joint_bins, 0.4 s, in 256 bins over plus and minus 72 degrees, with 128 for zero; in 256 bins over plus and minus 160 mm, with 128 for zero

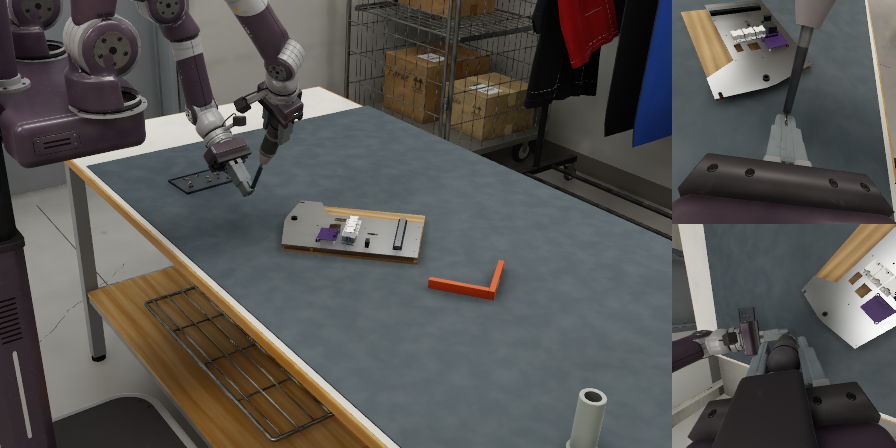R joints 4 2 84 61 61 36 -62, 456 -100 237, 23 50 -84, 18 -86 -47, 39. L joints -3 63 52 55 91 48 14, 439 2 65, 10 -75 -66, -99 -13 0, 2. Torso joints 834. Base. Camera -422 -1491 845, 54 71 -45, 81 -59 2

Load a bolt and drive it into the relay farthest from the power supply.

128 128 128 128 129 128 128 78 128 128 128 128 128 128 128 0 128 128 128 128
